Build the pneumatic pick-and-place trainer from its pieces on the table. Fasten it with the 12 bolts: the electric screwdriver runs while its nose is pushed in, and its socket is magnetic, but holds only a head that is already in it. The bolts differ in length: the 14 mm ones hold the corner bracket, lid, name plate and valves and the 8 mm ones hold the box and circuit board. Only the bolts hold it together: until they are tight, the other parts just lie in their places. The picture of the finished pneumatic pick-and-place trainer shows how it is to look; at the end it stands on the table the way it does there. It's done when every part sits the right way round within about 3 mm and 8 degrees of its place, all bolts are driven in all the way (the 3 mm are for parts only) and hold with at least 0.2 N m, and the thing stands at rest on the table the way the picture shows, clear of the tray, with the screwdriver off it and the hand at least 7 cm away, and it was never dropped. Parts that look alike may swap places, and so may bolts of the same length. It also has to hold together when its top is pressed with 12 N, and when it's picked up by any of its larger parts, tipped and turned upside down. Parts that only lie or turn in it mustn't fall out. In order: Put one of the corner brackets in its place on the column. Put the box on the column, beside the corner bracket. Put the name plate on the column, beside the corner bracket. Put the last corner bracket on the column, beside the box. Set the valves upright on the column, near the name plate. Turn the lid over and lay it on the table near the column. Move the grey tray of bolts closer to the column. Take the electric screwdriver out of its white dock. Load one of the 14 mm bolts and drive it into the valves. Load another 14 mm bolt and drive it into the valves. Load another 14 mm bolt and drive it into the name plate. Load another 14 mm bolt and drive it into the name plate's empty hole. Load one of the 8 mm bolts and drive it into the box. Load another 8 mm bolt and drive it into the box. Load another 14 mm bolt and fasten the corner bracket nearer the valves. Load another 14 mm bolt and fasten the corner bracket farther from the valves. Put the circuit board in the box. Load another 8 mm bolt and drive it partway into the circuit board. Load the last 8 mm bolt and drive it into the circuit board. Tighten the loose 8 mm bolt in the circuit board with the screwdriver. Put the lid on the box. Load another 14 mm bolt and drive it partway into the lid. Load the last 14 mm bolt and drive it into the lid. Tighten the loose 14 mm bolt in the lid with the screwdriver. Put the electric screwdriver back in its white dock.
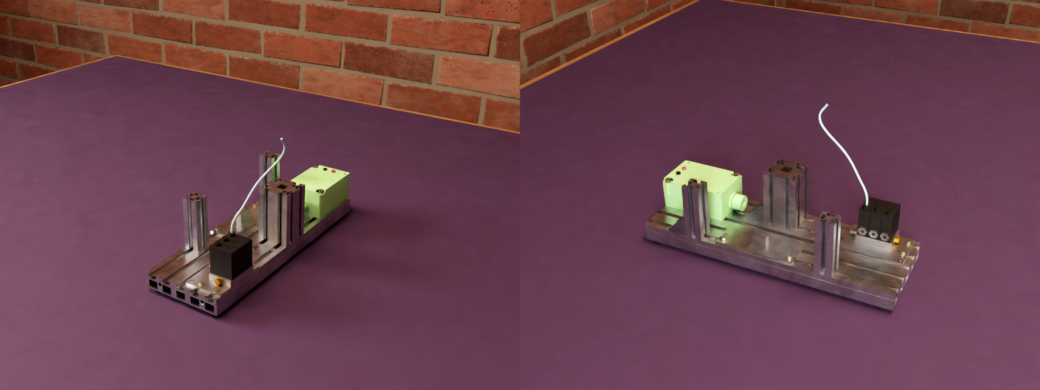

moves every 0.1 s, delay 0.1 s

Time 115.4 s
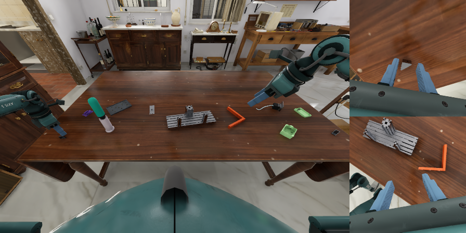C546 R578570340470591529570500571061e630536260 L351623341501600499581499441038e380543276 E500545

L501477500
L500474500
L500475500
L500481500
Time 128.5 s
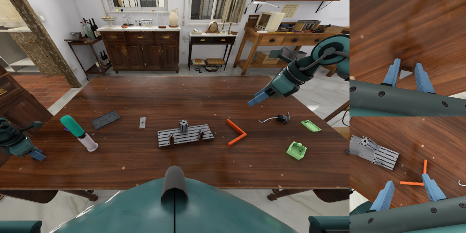C546 R578570340470591529570500571061e630536260 L341631311501600500581499441032e368541251 E500545

hold
L500500500500500500468
hold
hold
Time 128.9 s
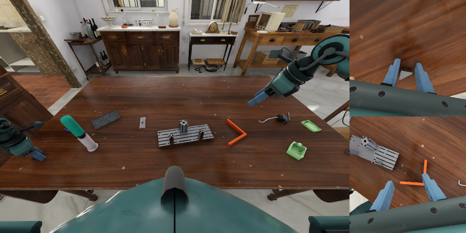C546 R578570340470591529570500571061e630536260 L341631311501600500581499441025e368541251 E500545

hold
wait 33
R499500500500499500503 L500499500
R495499499501497499500 L500496500
R488498499502493498493 L500492500
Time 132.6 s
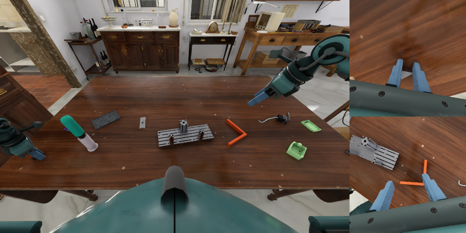C546 R578570340470591529569500572064e630536260 L341631311501600500581499441022e368541250 E500545

R479497498504487496500 L500486500
R471497497505481494486 L501480502500500499500
R465497496506477493500 L503475506499499498500
R462496496506475492494 L507474512497499496500
